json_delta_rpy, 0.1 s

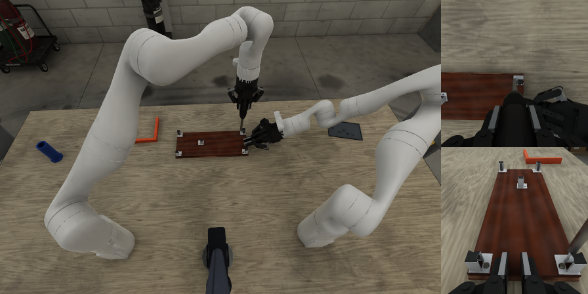R 440 -159 37, 0 87 -50, 100 0 0, 13. L 512 -129 187, 0 0 -100, 0 -100 0, 28. Camera -90 -4 813, 55 -3 -84, -5 -100 0

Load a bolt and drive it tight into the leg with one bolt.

{"left": {"position": {"x": 0.2, "y": -0.3, "z": -0.4}, "grip": 0.01}}
